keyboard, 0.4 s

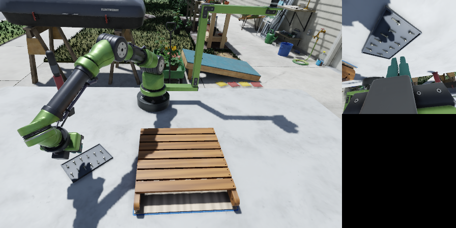R -295 482 432, -3 84 54, -100 0 -6, 7. Camera 551, 3 60 80, 100 -5 0

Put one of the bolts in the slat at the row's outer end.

> d4 r1 s14 i14 q19 j4 z5
